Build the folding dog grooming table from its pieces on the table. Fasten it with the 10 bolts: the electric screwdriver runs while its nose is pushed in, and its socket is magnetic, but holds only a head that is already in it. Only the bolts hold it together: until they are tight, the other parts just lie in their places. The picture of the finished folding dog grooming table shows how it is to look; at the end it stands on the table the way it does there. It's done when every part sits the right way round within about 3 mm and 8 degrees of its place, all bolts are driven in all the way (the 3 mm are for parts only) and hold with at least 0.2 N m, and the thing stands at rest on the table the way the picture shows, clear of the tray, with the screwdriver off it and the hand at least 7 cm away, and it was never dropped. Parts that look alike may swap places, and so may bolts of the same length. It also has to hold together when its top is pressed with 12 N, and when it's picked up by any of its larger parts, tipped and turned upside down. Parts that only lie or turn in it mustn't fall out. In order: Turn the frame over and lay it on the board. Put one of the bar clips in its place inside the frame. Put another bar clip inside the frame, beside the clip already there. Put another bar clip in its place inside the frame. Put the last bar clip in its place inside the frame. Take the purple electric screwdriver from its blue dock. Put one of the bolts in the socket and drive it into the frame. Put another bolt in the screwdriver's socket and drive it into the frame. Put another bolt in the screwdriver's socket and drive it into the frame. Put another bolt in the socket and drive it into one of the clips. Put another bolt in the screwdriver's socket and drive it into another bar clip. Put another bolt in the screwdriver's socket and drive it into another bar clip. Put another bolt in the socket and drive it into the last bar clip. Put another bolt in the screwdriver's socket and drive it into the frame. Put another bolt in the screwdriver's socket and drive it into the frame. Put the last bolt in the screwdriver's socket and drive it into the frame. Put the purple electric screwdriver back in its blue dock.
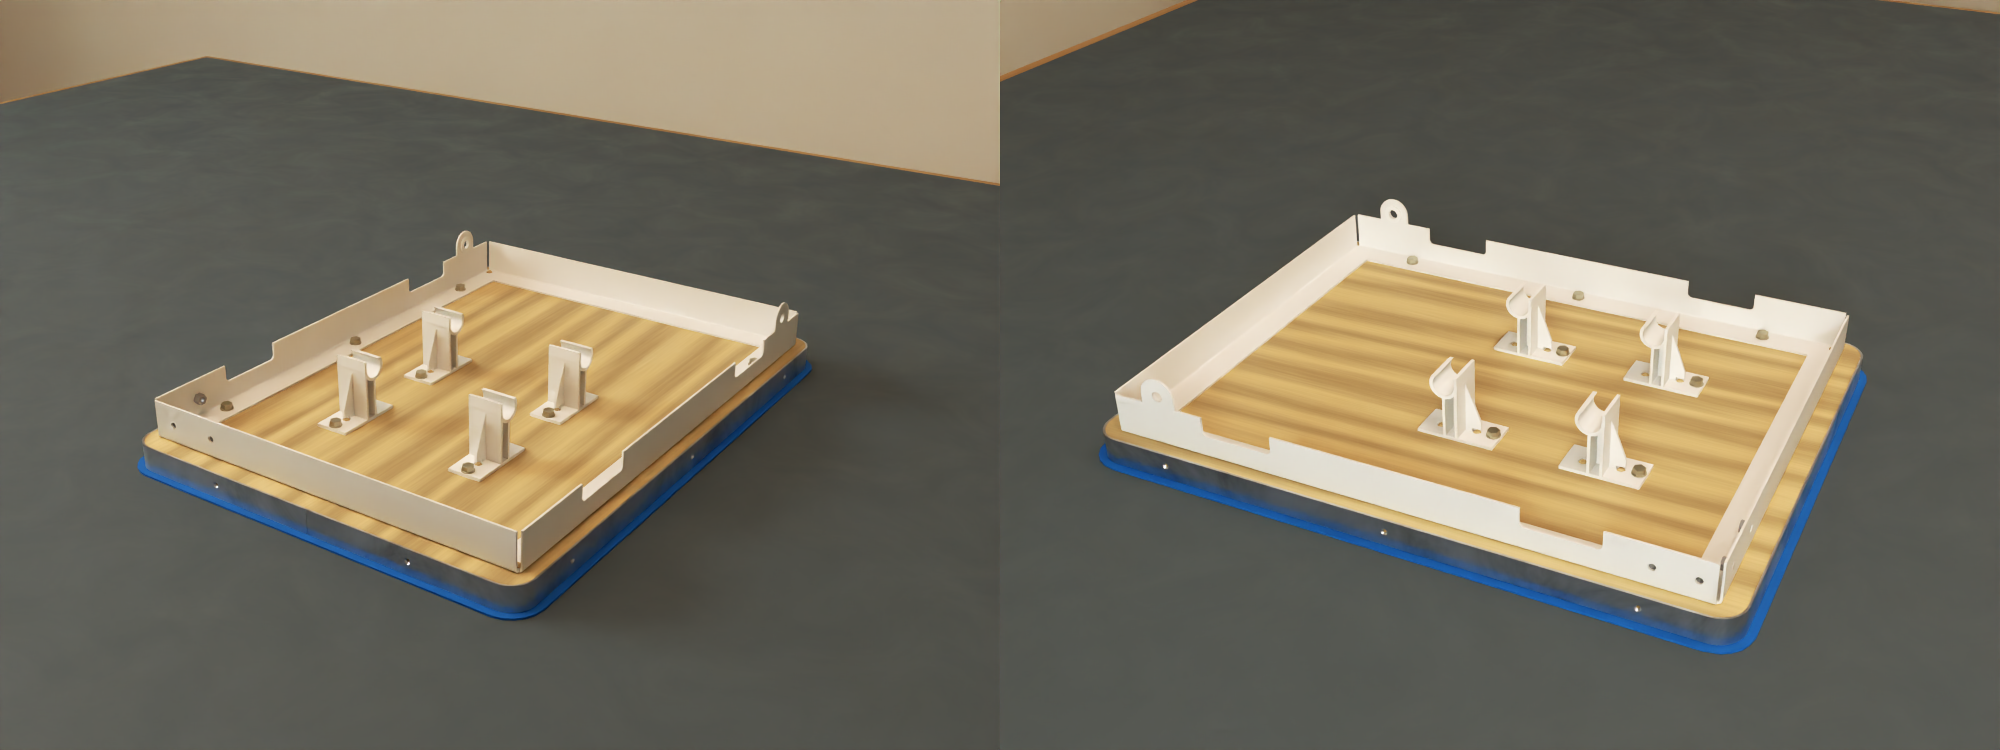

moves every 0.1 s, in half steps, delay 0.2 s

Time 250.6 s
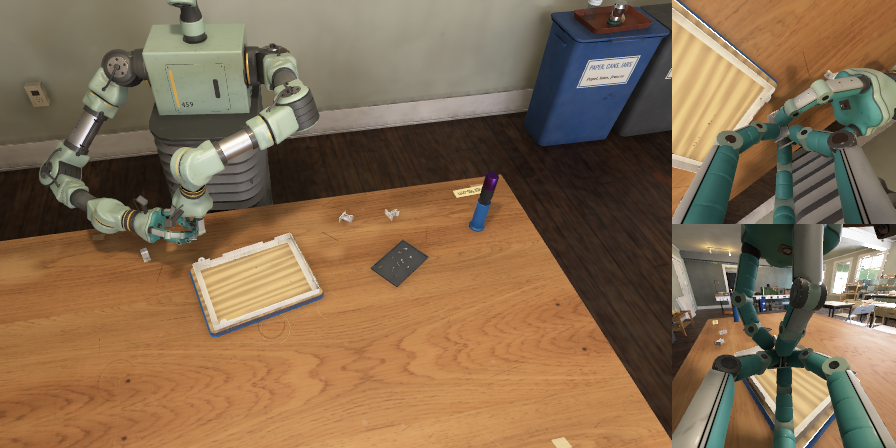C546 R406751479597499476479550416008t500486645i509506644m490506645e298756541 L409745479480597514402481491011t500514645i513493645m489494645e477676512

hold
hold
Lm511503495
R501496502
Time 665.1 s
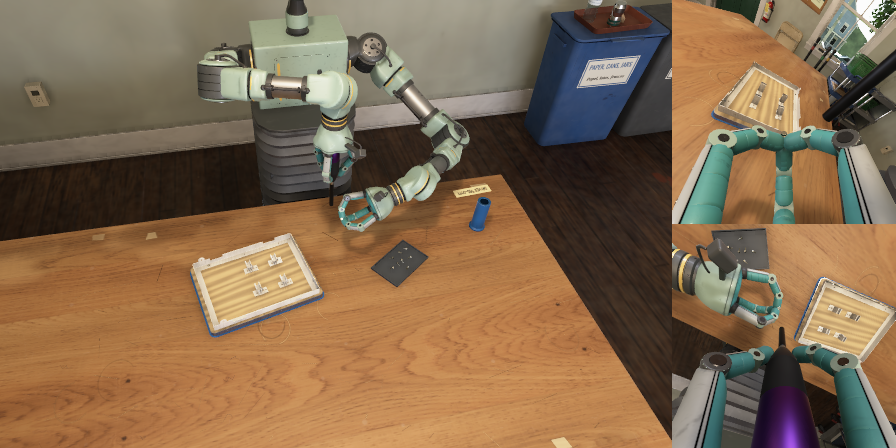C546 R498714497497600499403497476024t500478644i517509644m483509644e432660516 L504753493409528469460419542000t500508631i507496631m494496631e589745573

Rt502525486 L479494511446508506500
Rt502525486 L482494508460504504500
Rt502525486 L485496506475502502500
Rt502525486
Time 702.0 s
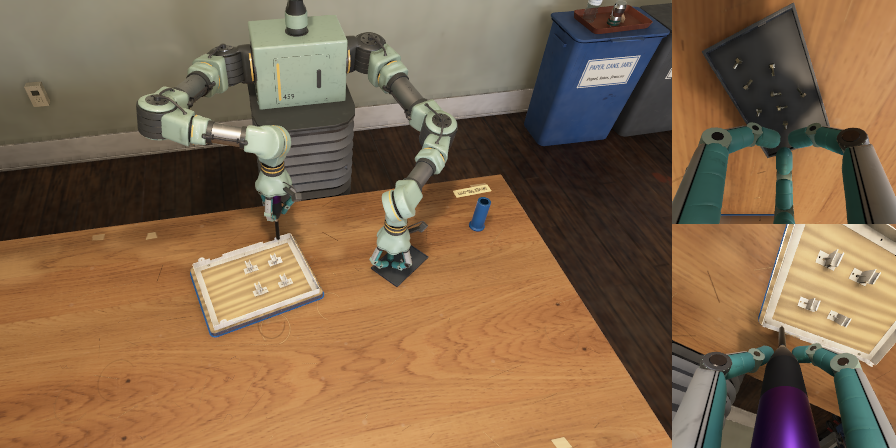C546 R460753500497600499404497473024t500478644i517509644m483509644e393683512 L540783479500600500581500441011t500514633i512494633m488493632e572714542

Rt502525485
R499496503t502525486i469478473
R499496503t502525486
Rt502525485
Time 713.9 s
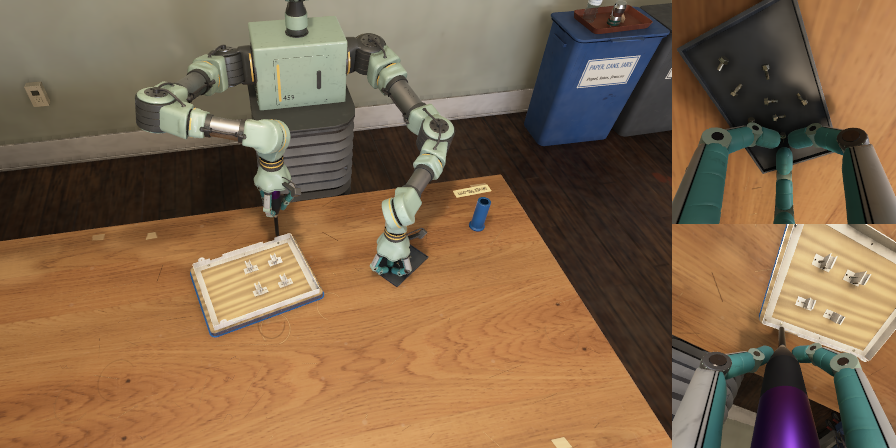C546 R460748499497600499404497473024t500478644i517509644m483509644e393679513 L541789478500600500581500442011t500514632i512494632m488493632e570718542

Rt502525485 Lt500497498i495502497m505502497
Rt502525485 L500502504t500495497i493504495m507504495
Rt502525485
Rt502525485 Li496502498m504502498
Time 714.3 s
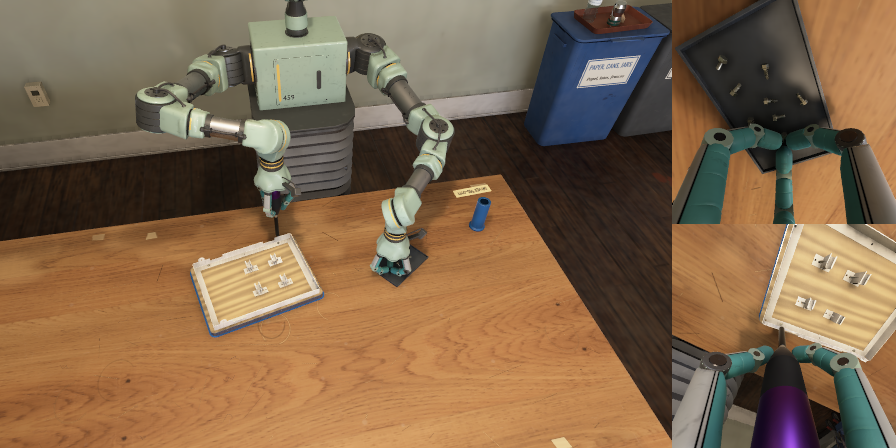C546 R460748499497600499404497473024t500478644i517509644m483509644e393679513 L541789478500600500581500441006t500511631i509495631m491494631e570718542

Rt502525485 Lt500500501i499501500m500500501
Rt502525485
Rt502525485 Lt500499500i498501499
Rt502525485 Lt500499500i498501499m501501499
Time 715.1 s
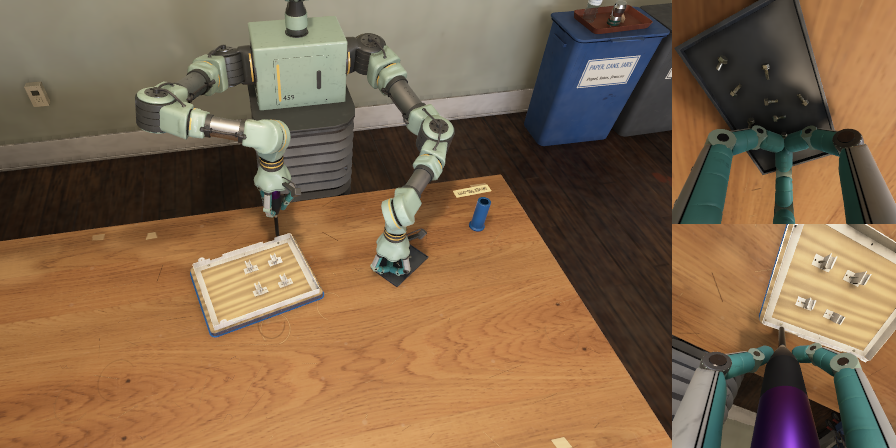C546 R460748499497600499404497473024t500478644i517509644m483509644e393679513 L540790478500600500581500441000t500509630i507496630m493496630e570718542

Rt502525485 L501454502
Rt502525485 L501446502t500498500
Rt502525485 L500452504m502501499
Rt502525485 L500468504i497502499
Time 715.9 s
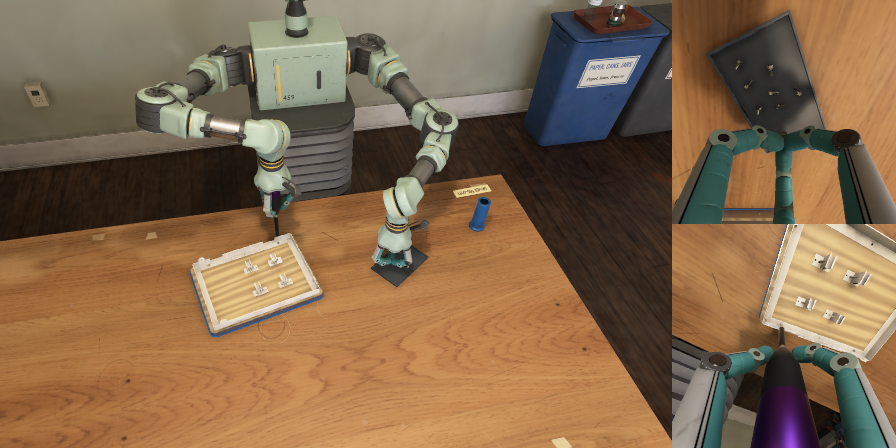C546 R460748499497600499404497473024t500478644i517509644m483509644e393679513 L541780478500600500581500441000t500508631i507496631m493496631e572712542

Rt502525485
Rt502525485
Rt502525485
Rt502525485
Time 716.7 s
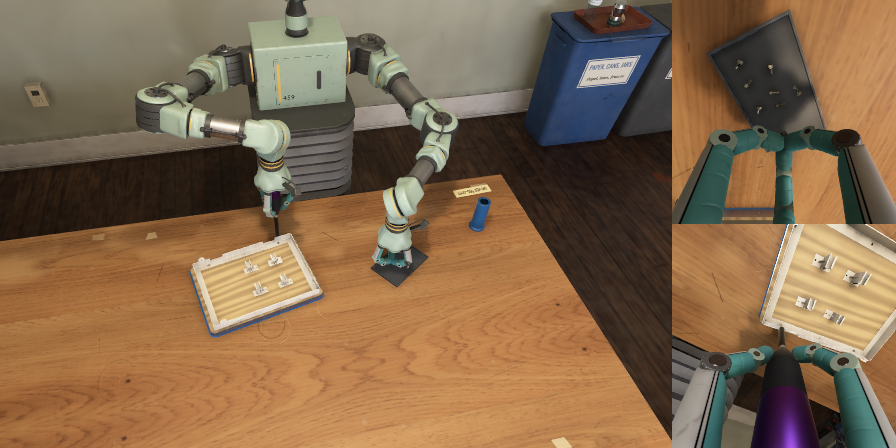C546 R460748499497600499404497473024t500478644i517509644m483509644e393679513 L541780478500600500581500441000t500508632i507496632m494496631e572712542

Rt502525485
Rt502525485
Rt502525485
Rt502525485 Lt500497499i496502498m503502498
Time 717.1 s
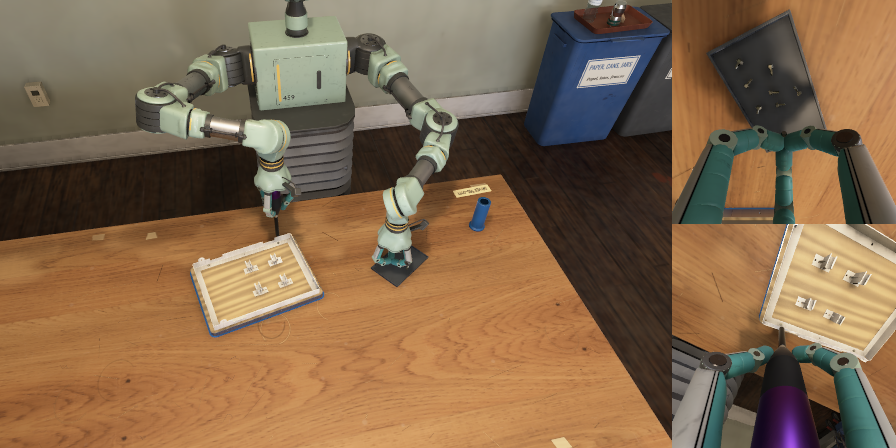C546 R460748499497600499404497473024t500478644i517509644m483509644e393679513 L541780478500600500581500441000t500508632i507496632m494496631e572712542

Rt502525485 Lt500497498i495503497m504502497
Rt502525485 Lt500497499i496502498m503502499
Rt502525485 Lm503502498
Rt502525485
Rt502525485 Lt500497498i496503497
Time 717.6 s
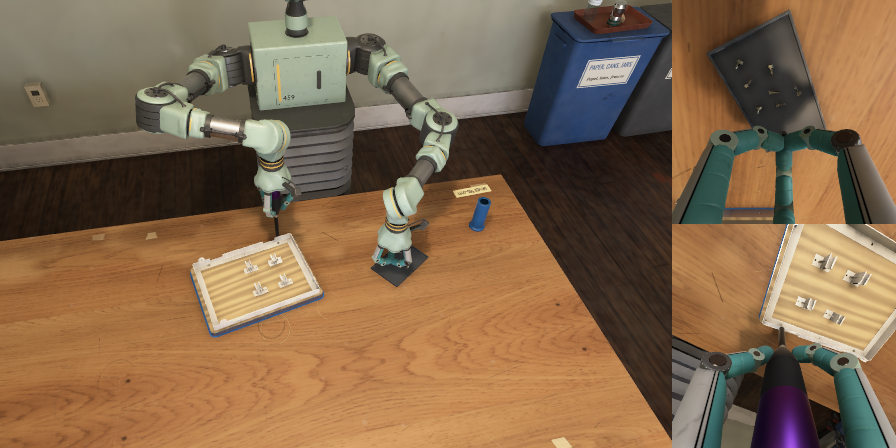C546 R460748499497600499404497473024t500478644i517509644m483509644e393679513 L541780478500600500581500441000t500508632i506496632m494496631e572712542

Rt502525485 Lm504502498
Rt502525485
Rt502525485
Rt502525485
Rt502525485
Rt502525485
Rt502525485
Rt502525485
Rt502525485
Rt502525485
Rt502525485
Rt502525485
Rt502525485
R501490502t502525485 L499488503
R501482502t502525485 L499474503
R502466504t502525485 L499448503
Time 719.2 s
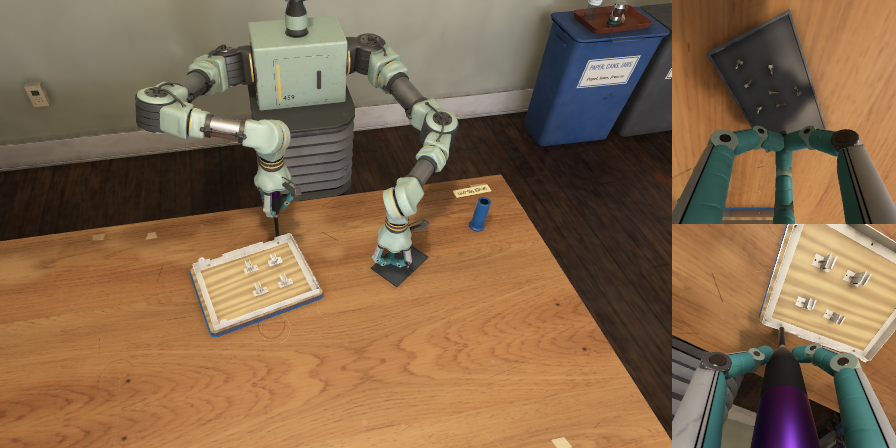C546 R460748499497600499404497473024t500478644i517509644m483509644e393679513 L541780478500600500581500441000t500508632i506496632m494496632e572712542

R500454504t502525485 L499428503499504503500
R502438504t502525485 L490418507494528511500
R506426504500502500500t502525485 L478424514488556523500
R516418502500504500500t502525485 L469440518481578532500
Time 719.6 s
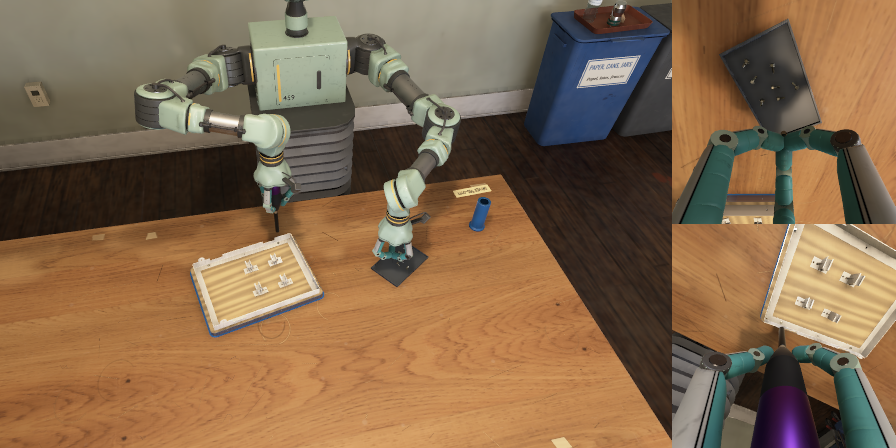C546 R460743499497600499404497473024t500478644i517509644m483509644e393676514 L540772478499600500580501440000t500508632i506496632m494496632e573708542

R526414504500506500500t502525485 L465456520476586535500
R542418501500508500500t502525485 L465470520469588533500
R556424499498510501500t502525485 L465476520464586531500
R572434499498514501500t502525485 L463480521458584529500
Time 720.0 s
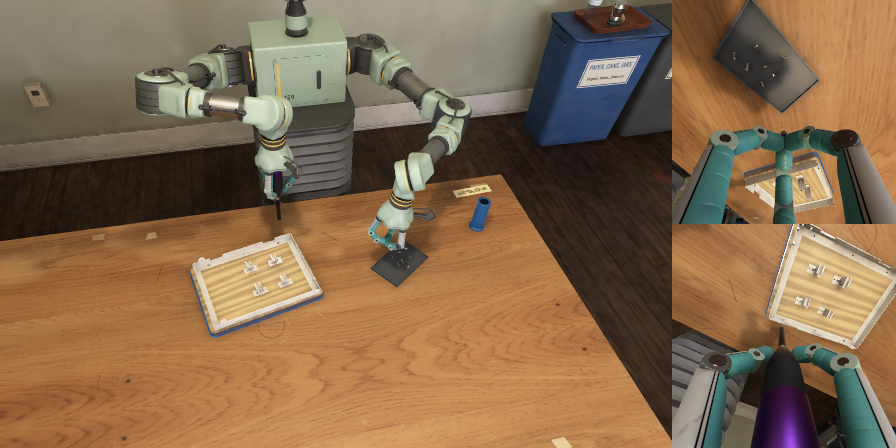C546 R463729499497600499403497476024t500478644i517509644m483509644e395668516 L534762481480598493546503411000t500508632i506496632m494496632e580705546

R582444499498516501500t502525485 L463484521454582529500
R586450497500518500500t502525485 L461488521449580527500
R588454496500518500500t502525485 L461488521443578525500
R587458494499516498500t502525485 L461488521438576523500
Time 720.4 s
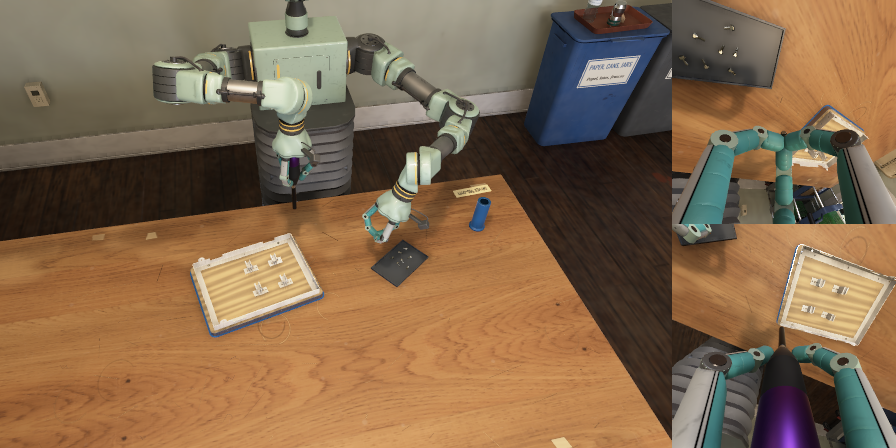C546 R475719499497600499401497484024t500478644i517509644m483509644e407661516 L527759483458589485498482402000t500508632i506496632m494496632e587710553

R584464498499516498500t502525485 L461488521435572522500e516560537
R576474499499514498500t502525485 L461488521431568522500
R564484500498514501500t502525485 L459488522427564519500
R541502499t502525485 L459490522423560519500
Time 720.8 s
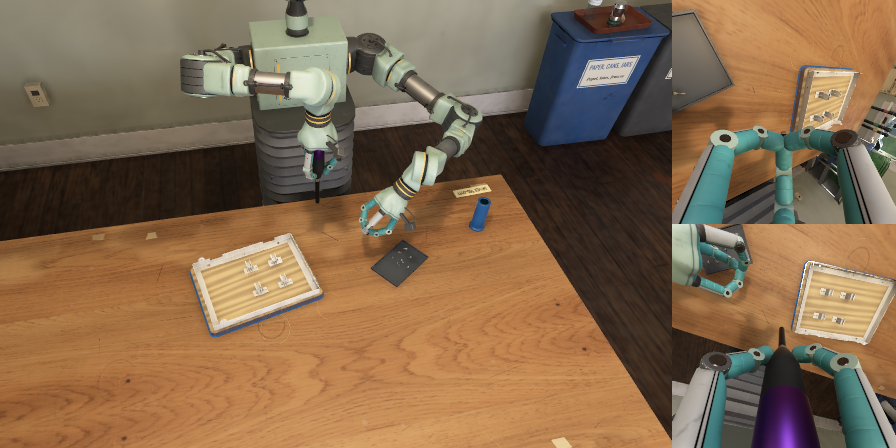C546 R491712498497600499400497494024t500478644i517509644m483509644e423657517 L520757487438575478462447424000t500508632i506496632m494496632e592718559

R520514500t502525486 L459488522420556516500
R504518500499502498500t502525485 L457488521415550515500t500496498m504503497
R499512503t502525485 L457488521412546514500t500496497i495504496m505503496
R496504502t502525485 L457492521410540513500t500495497
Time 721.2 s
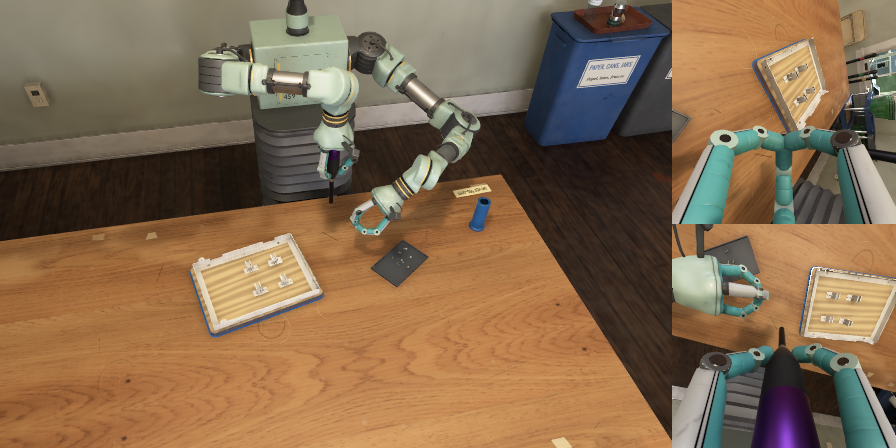C546 R499713498496600499400496499024t500478644i517509644m483509644e432657518 L513755490422557472450418473000t500508632i506496632m494496632e594728566

R499500503t502525486 L458492519410536513500t500497498i496503497m504502498
Rt502525486 L458492519407530512500
R497498503t502525485 L460492518406526511500
R497498503t502525485 L463492516413520510500t500496498m504503497
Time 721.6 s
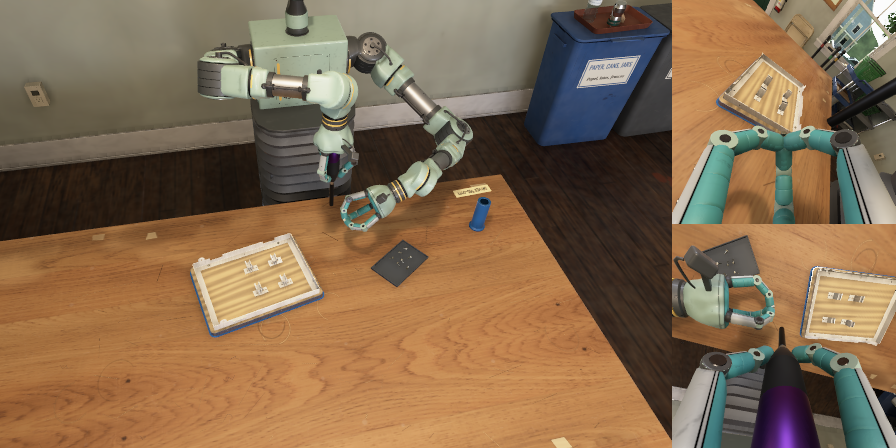C546 R499715498497600499400497499024t500478644i517509644m483509644e432659517 L506753493411534468456416531000t500508632i506496632m494496632e592740572

Rt502525485 L467492514423514508500t500496497i495504496m505503496
Rt502525486 L474494511444508507500t500495497i494504495m506503496
Rt502525486 L482494510460504504500t500497498i496503497m504502498
R497496503t502525485 L490496507479502503500
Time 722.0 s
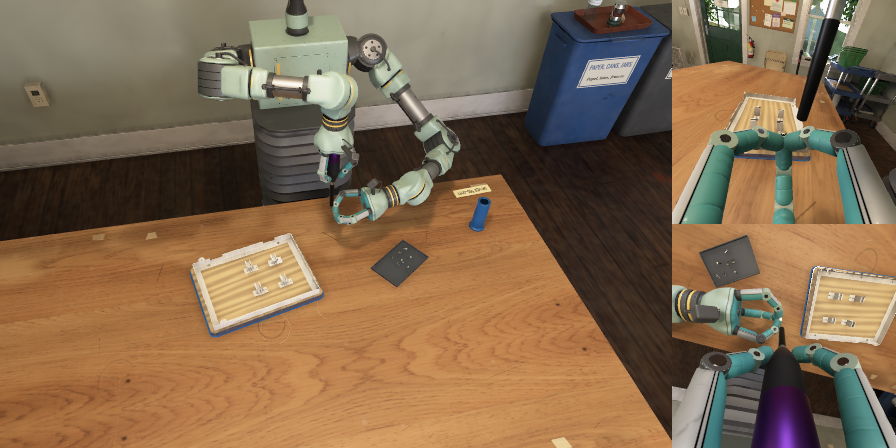C546 R499715498497600499400497499024t500478644i517509644m483509644e432659517 L500751495406513467466441573000t500507632i506496632m494496632e586753577

Rt502525485
Rt502525485 Lt500496498i495503497m504503497
Rt502525486 Lt500496497i494504496m505503496
Rt502525486 Lt500495497i494504495m506504496
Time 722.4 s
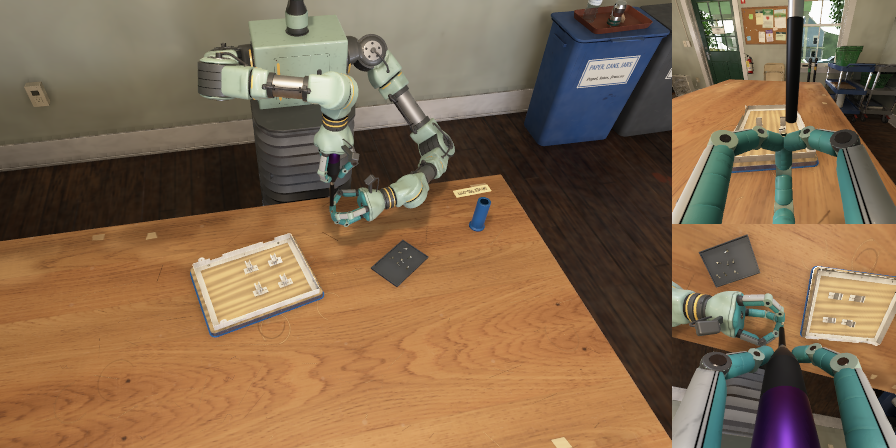C546 R499715498497600499400497499024t500478644i517509644m483509644e432659517 L498751496406507467468450580000t500507632i506496632m494496632e582758579

Rt502525486 Lt500496498i496503497m504502498
Rt502525486
Rt502525486 Lm504502497
Rt502525486
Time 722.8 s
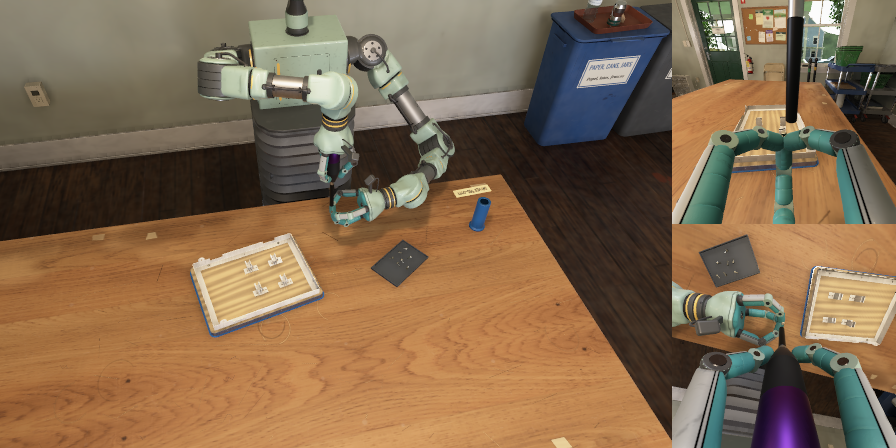C546 R499715498497600499400497499024t500478644i517509644m483509644e432659517 L498751496406507467468450580000t500507633i506496633m494496632e582758579

Rt502525486 Li495504496
Rt502525486
Rt502525486
Rt502525486
Rt502525486
Rt502525486
Rt502525486
Rt502525486
Rt502525486
Rt502525486
Rt502525486
Rt502525486
Rt502525486
Rt502525486
Rt502525486
Rt502525486
Rt502525486
Rt502525486
Rt502525486
Rt502525486
Rt502525486
Rt502525486
Rt502525486
Rt502525486
Rt502525486
Rt502525486
Rt502525486
Rt502525486
Rt502525486
Rt502525486
Rt502525486
Rt502525486
Rt502525486m523485484
Rt502525486
Rt502525486
Rt502525486
Rt502525486
Rt502525486
Rt502525486
Rt502525486
Rt502525486
Rt502525486
Rt502525486
Rt502525486
Rt502525486
Rt502525486
Rt502525486
Rt502525486
Rt502525486
Rt502525486
Rt502525486
Rt502525486
Rt502525486
Rt502525486
Rt502525486
Rt502525486
Rt502525486
Rt502525486
Rt502525486
Rt502525486
Rt502525486
Rt502525486
Rt502525486
Rt502525486
Rt502525486
Rt502525486
Rt502525486
Rt502525486
Rt502525486
Rt502525486
Rt502525486
Rt502525486
Rt502525486
Rt502525486
Rt502525486
Rt502525486
Rt502525486
Rt502525486
Rt502525486
Rt502525486
Rt502525486m523486484
Rt502525486
Rt502525486
Rt502525486
Rt502525486
Rt502525486
Rt502525486
Rt502525486
Rt502525486
Rt502525486
Rt502525486
Rt502525486
Rt502525486
Rt502525486
Rt502525486
Rt502525486
Rt502525486
Rt502525486
Rt502525486
Rt502525486
Rt502525486
Rt502525486
Rt502525486
Rt502525486
Rt502525486
Rt502525486
Rt502525486
Rt502525486
Rt502525486
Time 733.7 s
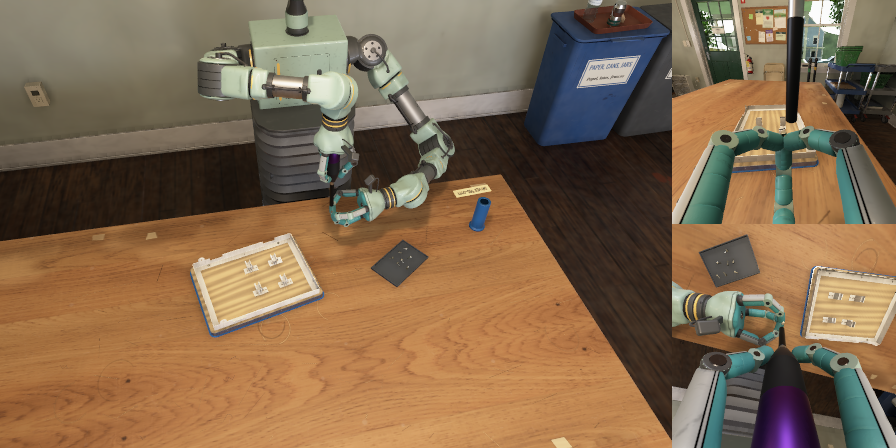C546 R499715498497600499400497499024t500478644i517509644m483509644e432659517 L498751496406507467468450580000t500507633i506496633m494496632e582758579

Rt502525486
Rt502525486
Rt502525486
Rt502525486
Rt502525486
Rt502525486
Rt502525486
Rt502525486
Rt502525486
Rt502525486
R497498499500502500500t502525486
R499504492500510500500t502525486
R500508489500514500500t502525486
Rt502525486
Rt502525486
Rt502525486
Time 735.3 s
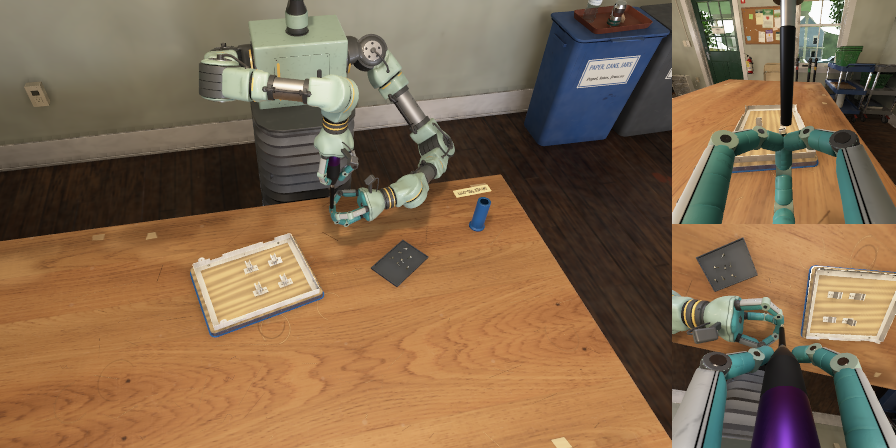C546 R499717496496600499400496504024t500478644i517509644m483509644e433660516 L498751496406507467468450580000t500507633i506496633m494496632e582758579

Rt502525486
Rt502525486
Rt502525486
Rt502525486 L498496501
Rt502525486
Rt502525486
Rt502525486
Rt502525486
Rt502525486
Rt502525486
Rt502525486
Rt502525486
Rt502525486
Rt502525486
R498498501t502525486
R498500501t502525486
R498506501t502525486
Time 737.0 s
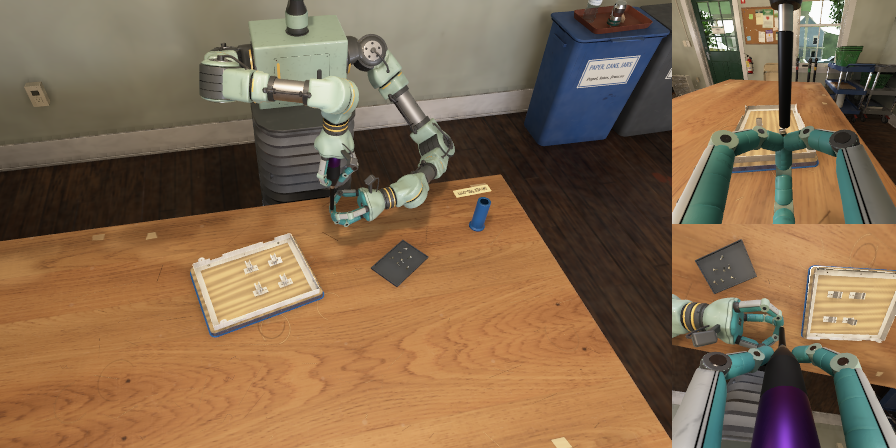C546 R499717496496600499400497505024t500478644i517509644m483509644e433660516 L498751496406507467468450580000t500507633i506496633m494496632e582757579

R496510502t502525486
R496510502t502525486
Rt502525486
Rt502525486
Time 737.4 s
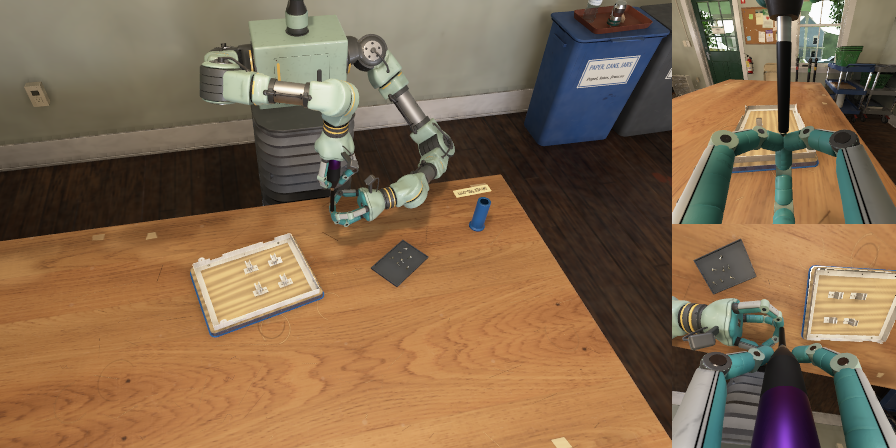C546 R499719496496600499400496505024t500478644i517509644m483509644e433661516 L499751496406507467468450580000t500507633i506496633m494496632e582757579

Rt502525486
Rt502525486
Rt502525486
Rt502525486
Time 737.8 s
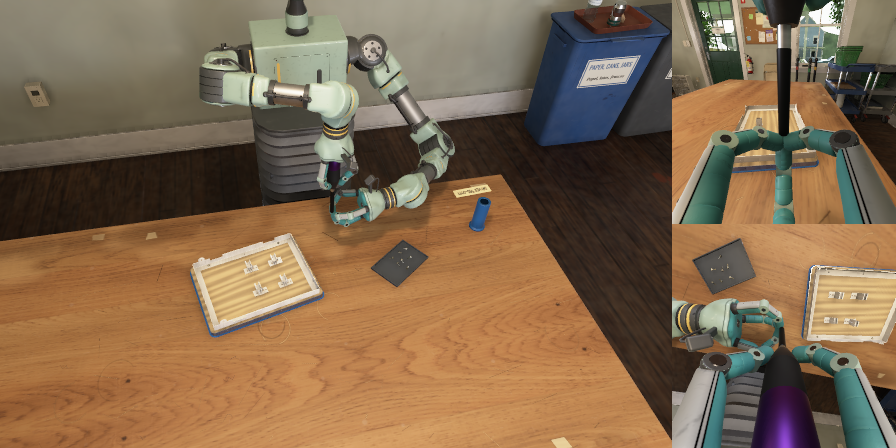C546 R499719496496600499400496505024t500478644i517509644m483509644e433662516 L499751496406507467468450580000t500507633i506496633m494496632e582757579

Rt502525486
Rt502525486
Rt502525486
Rt502525486
Rt502525486
Rt502525486
Rt502525486
Rt502525486i468479473
R498498501t502525486
Rt502525486
Rt502525485
R496498502t502525485
R497498503t502525486
Rt502525486
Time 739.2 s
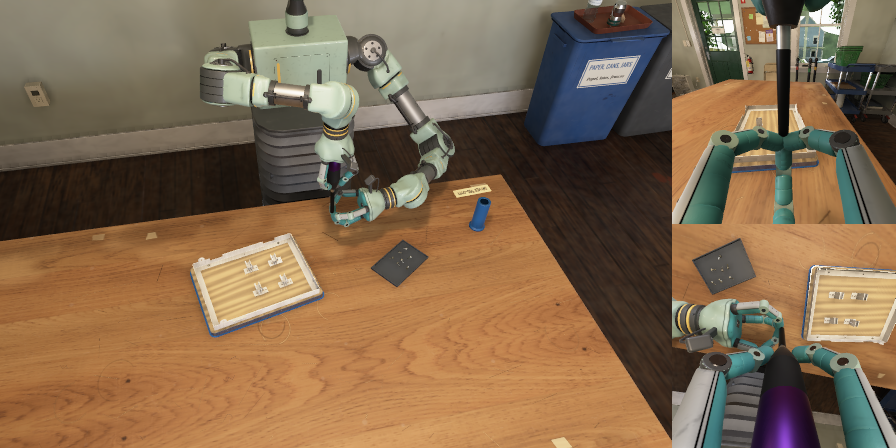C546 R499720495496600499400496505024t500478644i517509644m483509644e433662516 L499751496406507467468450580000t500507633i506495633m494496632e582757579

R497492503t502525485
R496486502t502525486
R496482502t502525486
R496478502t502525485
R497476503t502525485
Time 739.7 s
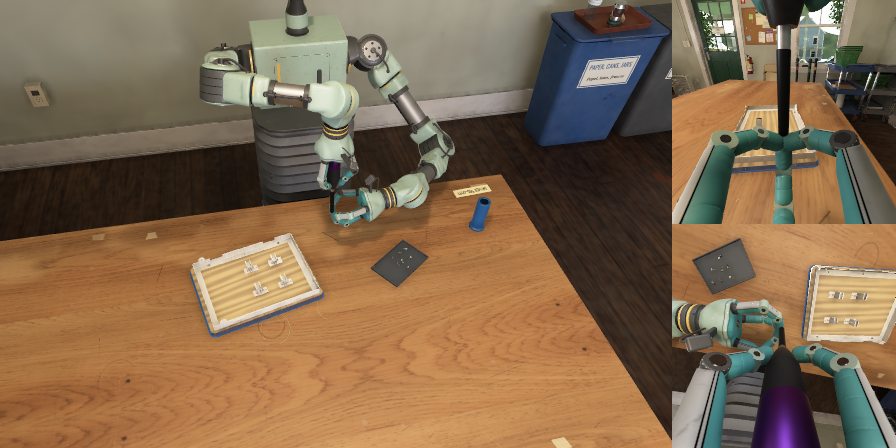C546 R499719496496600499400496505024t500478644i517509644m483509644e433662516 L498751496406507467468450580000t500507633i506496633m494496632e582757579

R496476506t502525486 Lm505503497
R495482509t502525486 L497498503t500496497i494503496m506503496
R496498502t502525486 Lt500495497m506504496
R497502499t502525486 Lt500495496i493504495m507504495
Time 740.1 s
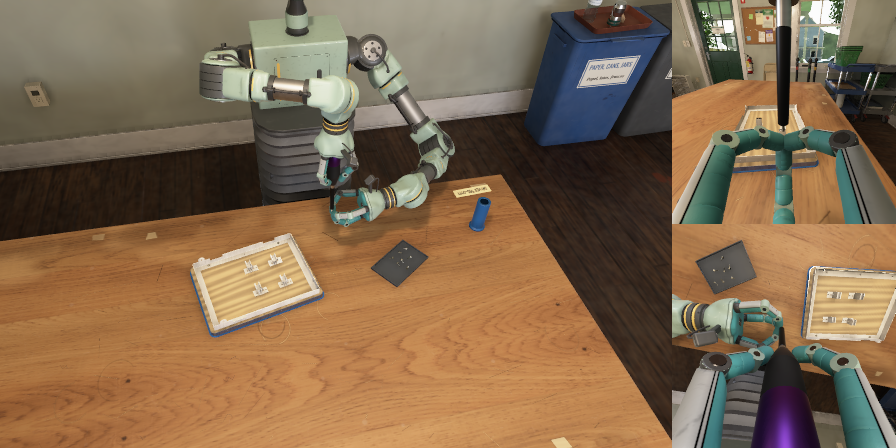C546 R499716496496600499400497505024t500478644i517509644m483509644e433660517 L498751496406507467468450580000t500507633i506497632m494496632e582757579

Rt502525485 L498496501
Rt502525485 Lt500495496
Rt502525485
Rt502525485
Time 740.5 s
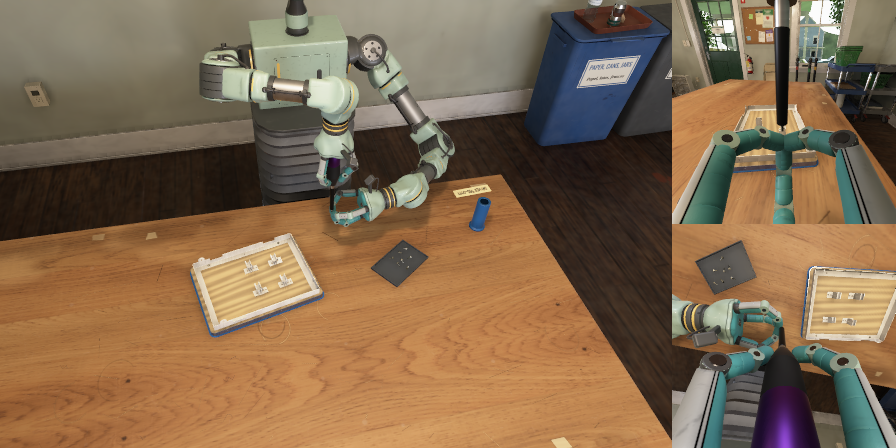C546 R499716495496600499400497505024t500478644i517509644m483509644e433660516 L498751496406507467468450580000t500506632i506497632m494496632e582758579

Rt502525485
Rt502525485
Rt502525485
Rt502525485
Rt502525485
Rt502525485
Rt502525485
Rt502525485
Rt502525485
Rt502525485
Rt502525485
Rt502525485
Rt502525485
Rt502525485
Rt502525485
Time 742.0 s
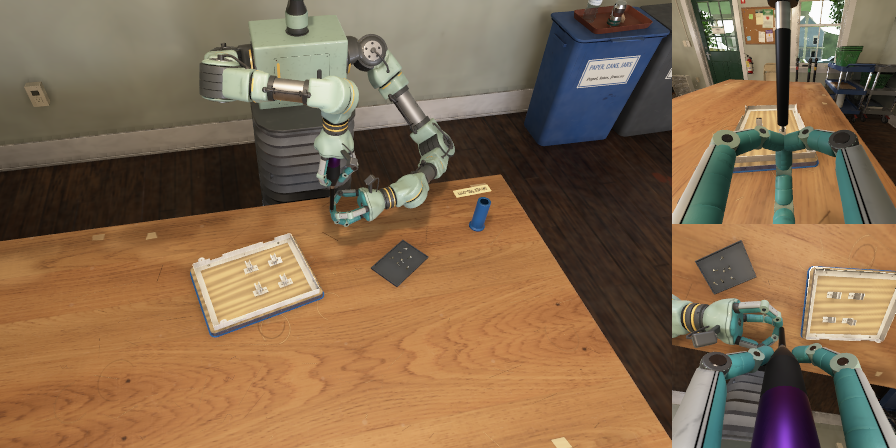C546 R499716495496600499400497505024t500478644i517509644m483509644e433660516 L498751496406507467468450580000t500506632i506497632m494496632e582757579

Rt502525485
Rt502525485
Rt502525485
Rt502525485
Rt502525485
Rt502525485
Rt502525485
Rt502525485
Rt502525485
Rt502525485
Rt502525485
Rt502525485
Rt502525485
Rt502525485
Rt502525485
Rt502525485
Rt502525485
Rt502525485
Rt502525485
Rt502525486
Rt502525486
Rt502525485
Rt502525485
Rt502525485
Rt502525485
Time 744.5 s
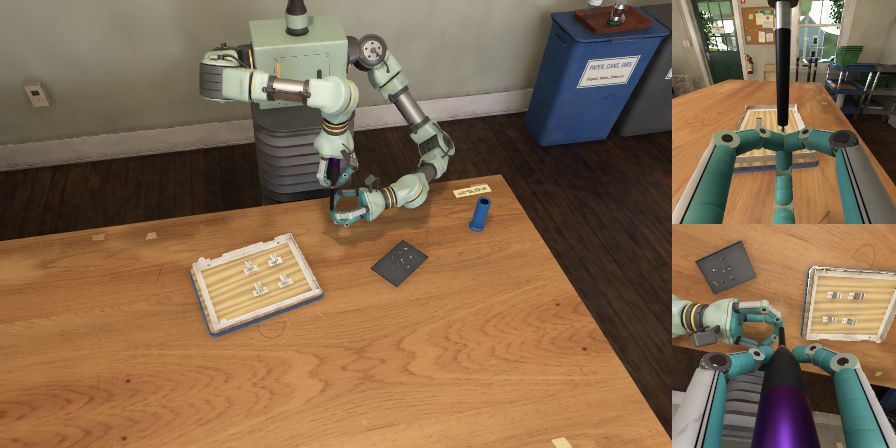C546 R499716495496600499400497505024t500478644i517509644m483509644e433660516 L498751496406507467468450580000t500506632i506497632m494496632e582757579

Rt502525486
Rt502525486
Rt502525485
Rt502525485
Rt502525485
Rt502525486
Rt502525486
Rt502525485
Rt502525485
Rt502525485
Rt502525486
Rt502525486
Rt502525485
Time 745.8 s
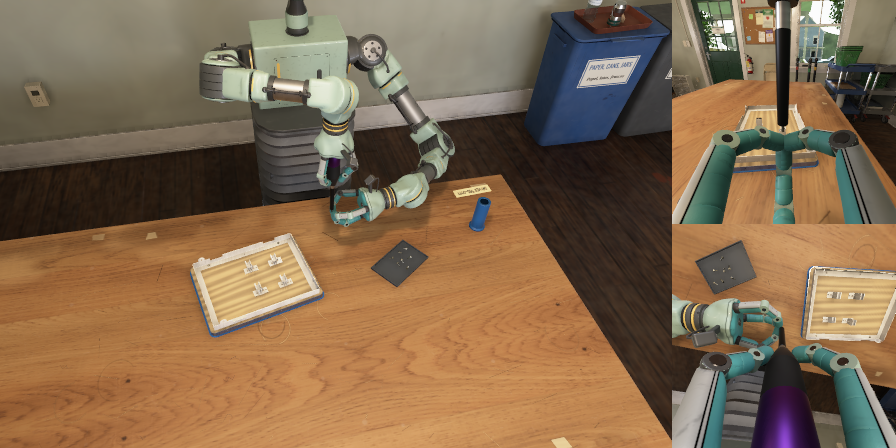C546 R499716495496600499400497505024t500478644i517509644m483509644e433660516 L498751496406507467468450580000t500506632i506497632m494496632e582757579

R497492503t502525485 L502498504t500496497i494503496m506504496
R497486503t502525485 L510498507t500495497i493503495m507504496
R484484503t502525486 L525500511t500496497i494503496m506503496
R462490499t502525486 L542502516504500498500t500498498i497501498m503502498
R430506496t502525485 L556506517523498498500t500506500i505497500m496498500
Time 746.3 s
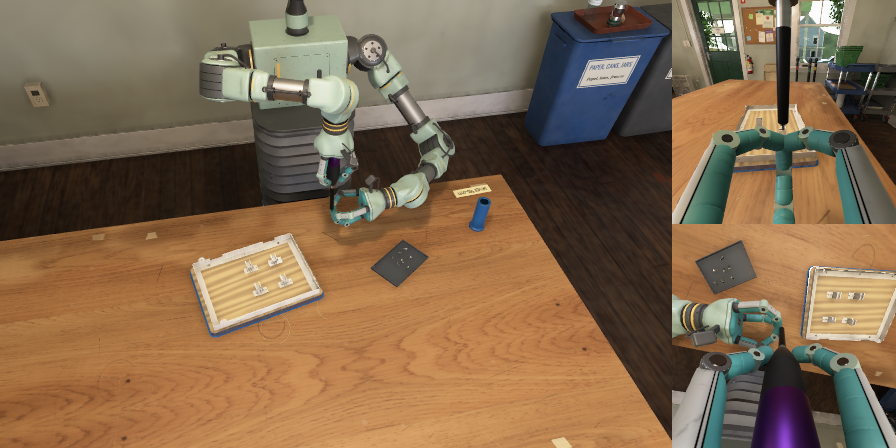C546 R499716496496600499400496505024t500478644i517509644m483509644e433660517 L499751496406507467468450580000t500506633i506497632m494496632e583757579

R403524492t502525485 L562508512551494497500t500507500i506496500m494497501
R383538492t502525485 L557508506575488497500
R373544495t502525486 L552508499588484496500
R373546495t502525486 L544508496592478497500m499499500
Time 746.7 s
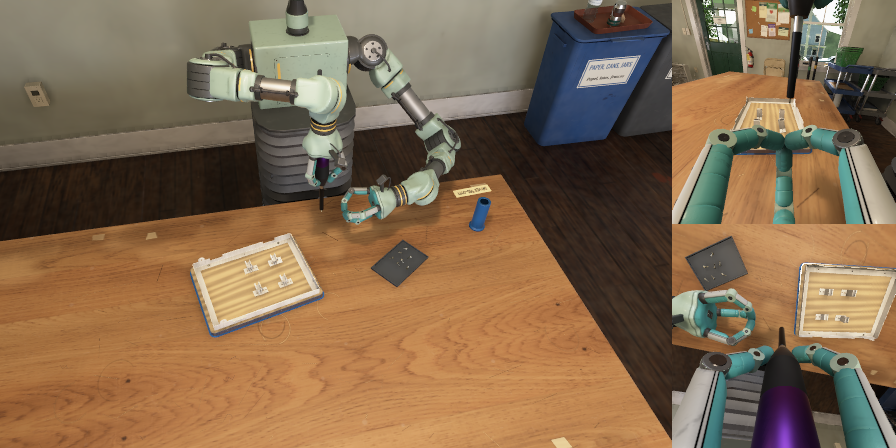C546 R490717495496600499400497505024t500478644i517509644m483509644e424660516 L508752498406511467467441573005t500511632i509495632m491495632e588754583

R378544495t502525485 L541508493592474497500
R379544492500498500500t502525485 L536510493590470496500
R377542493t502525486 L536510493589466494500
R376544491t502525486 L536510493587460494500
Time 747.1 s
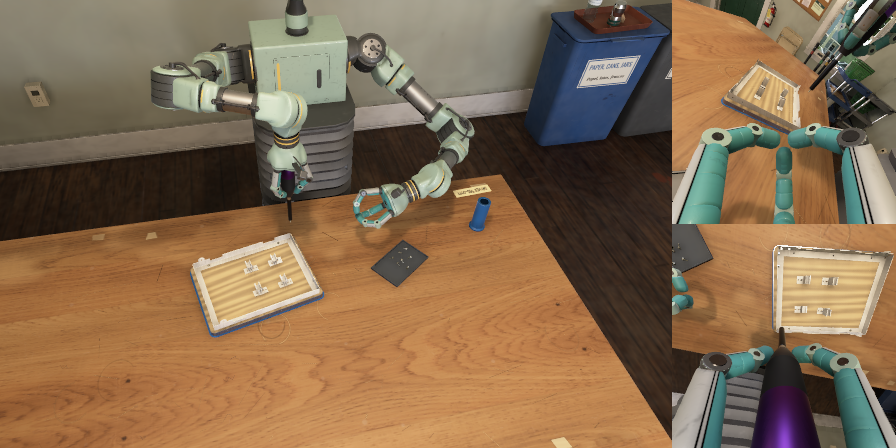C546 R468726493497600499400497505024t500478644i517509644m483509644e403665515 L517755498410530467460413528011t500514633i512493632m488493633e596743582

R380546491t502525486 L535510491585456493500
R397552490t502525485 L535510491583452494500
R421558493t502525485 L534510492580448493500
R450560496t502525486 L534508492579444491500
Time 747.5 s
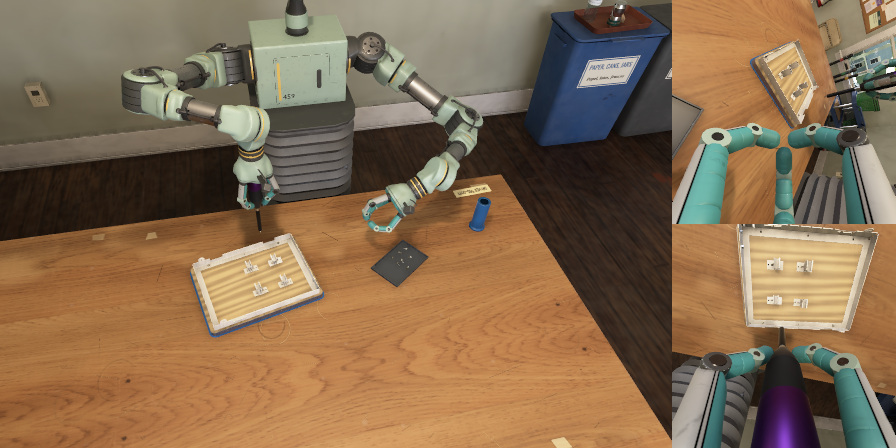C546 R447734490497600499400497504024t500478644i517509644m483509644e384670519 L523758496418549469458414472011t500514633i512493632m488493633e600733579

R475556498t502525486 L534508492577442490500
R492542501t502525486 L534508492573438492500
R499528503t502525486 L534510494568434492500
R501512502t502525486 L534512494565430489500
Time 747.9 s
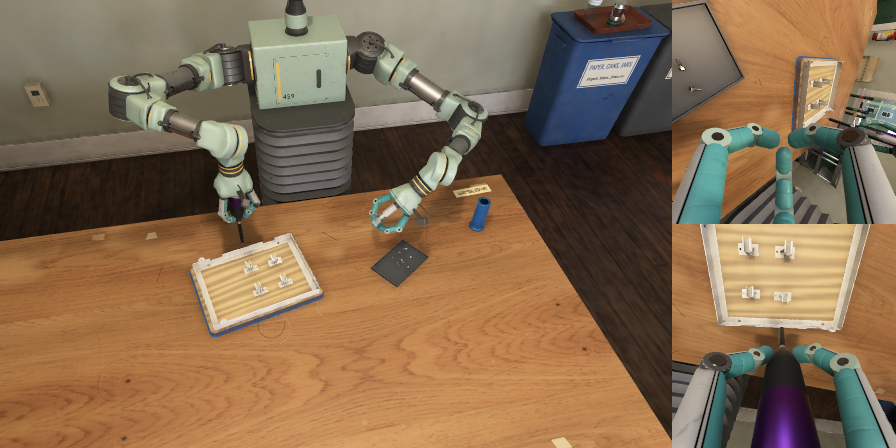C546 R436745489497600499400497504024t500478644i517509644m483509644e375677521 L529760494430566473473440425011t500514633i512493632m488493633e601725574

Rt502525485 L534510494562428488500
R502498504t502525485 L535510491560426487500
R500498504t502525485 L536510493555422487500
Rt502525486 L536512493550420485500
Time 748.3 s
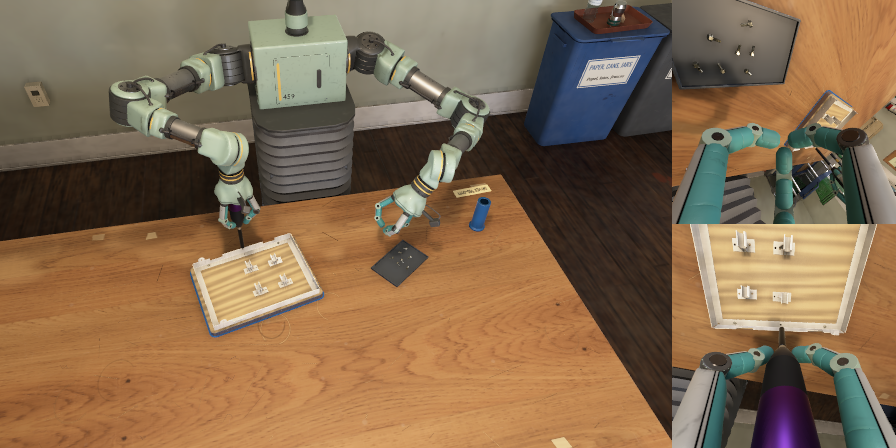C546 R436749489497600499400497504024t500478644i517509644m483509644e375679521 L536763493444580477507477403011t500514633i512493632m488493633e600719570

Rt502525486 L536512493547418484500
R499496503t502525485 L535512491542416481500
Rt502525485 L534512492539414480500
Rt502525485 L534516492532412479500
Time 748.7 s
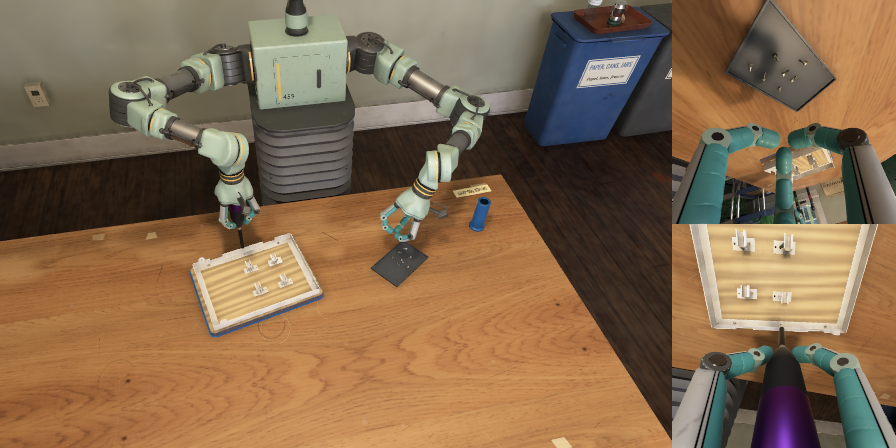C546 R436750489497600499400497504024t500478644i517509644m483509644e375680521 L543766491461590482551504414011t500514633i512493632m488493633e598715565

Rt502525485 L533520490530412478500
Rt502525485 L533532490524416481500
Rt502525485 L531546491520424480500
Rt502525485 L524556494513442485500
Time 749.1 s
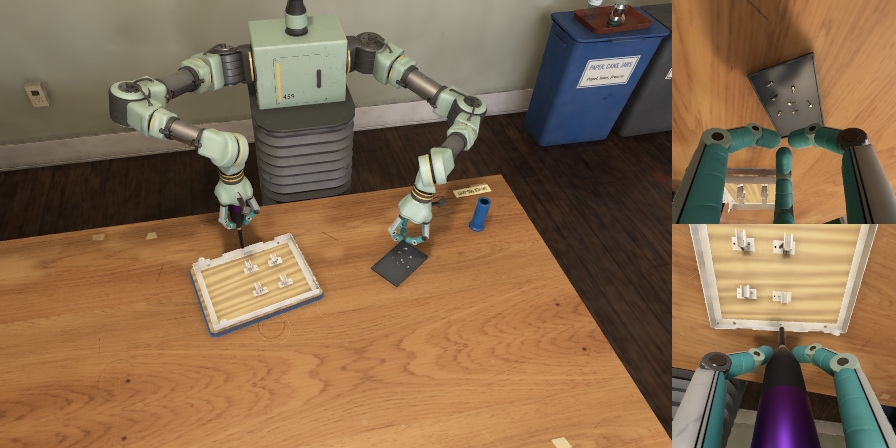C546 R436750489497600499400497504024t500478644i517509644m483509644e375680521 L550769489480597487587512453011t500514633i512493632m488493633e594712560

Rt502525485 L510556498
Rt502525485 L503544501
Rt502525485 L497530503499498498500
Rt502525485 L498516505
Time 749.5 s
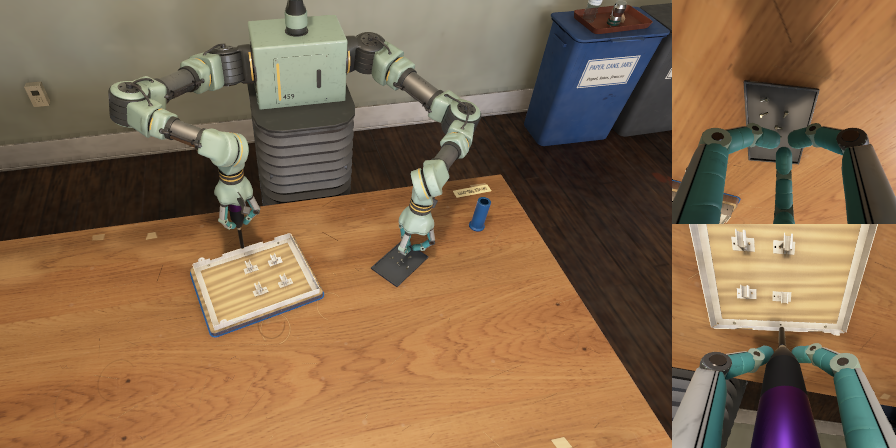C546 R436750489497600499400497504024t500478644i517509644m483509644e375680521 L554778488493599492599506489011t500514633i512493632m488493633e590715556

Rt502525485
Rt502525485
Rt502525485
Rt502525485
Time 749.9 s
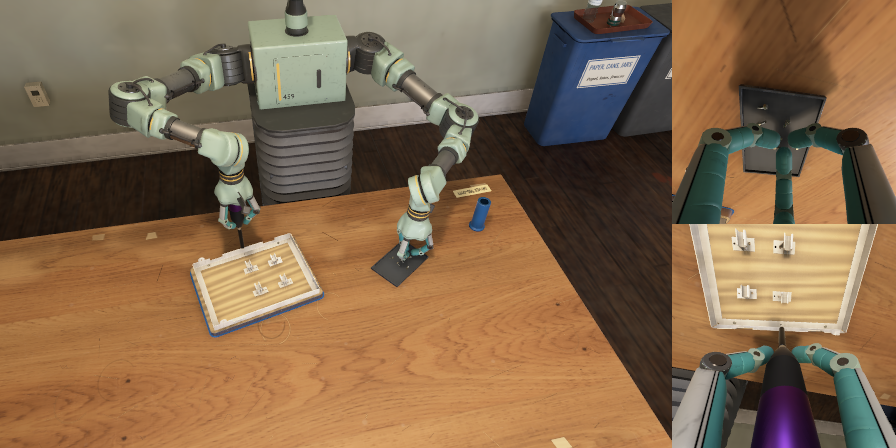C546 R436750489497600499400497504024t500478644i517509644m483509644e375680521 L554783488494599492599505490011t500514633i512493632m488493633e589717556

Rt502525485
Rt502525485
Rt502525485
Rt502525485
Rt502525485
Rt502525485
Rt502525485
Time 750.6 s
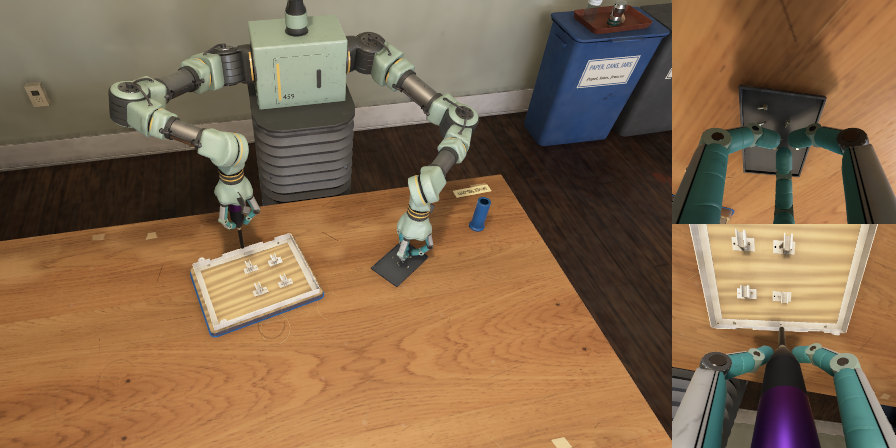C546 R436750489497600499400497504024t500478644i517509644m483509644e375680521 L554783488494599492599505490011t500514633i512493632m488493633e589717556

Rt502525485
Rt502525485
Rt502525486
Rt502525485
Rt502525485
Rt502525485
Rt502525485
Rt502525486
Rt502525486
Rt502525485
Rt502525485
Rt502525485
Rt502525486
Rt502525486
Rt502525485
Rt502525485
Rt502525485
Rt502525486
Rt502525486
Rt502525486
Rt502525485
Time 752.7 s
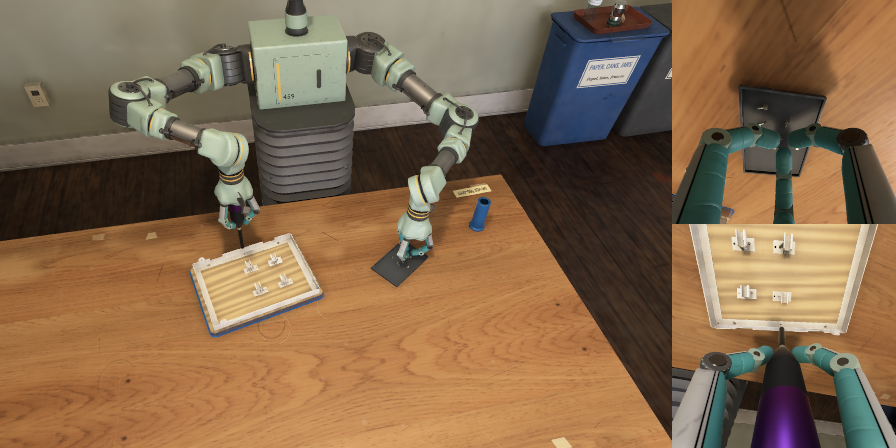C546 R436750489497600499400497504024t500478644i517509644m483509644e375680521 L554783488494599492599505490011t500514633i512493632m488493633e589717556

Rt502525485
Rt502525485
Rt502525486
Rt502525486
Rt502525486
Rt502525485
Rt502525485
Rt502525486
Rt502525486
Rt502525486
Rt502525486
Rt502525485
Rt502525485
Rt502525486
Rt502525486
Rt502525486
Rt502525486
Rt502525486
